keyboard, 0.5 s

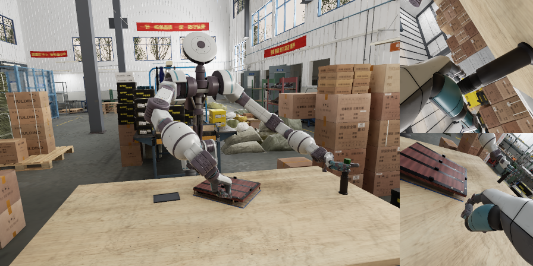R 80 531 1054, 0 100 0, 77 0 64, 0, tips 44 95 117, 40 136 150, 8 50 80. L 818 469 1308, 67 -3 -75, 74 10 66, 119, tips 21 14 152, 30 -130 153, 6 -130 155. Base. Camera 630, -1 19 98, 100 3 0

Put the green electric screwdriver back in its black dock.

L> a43 r16 w49
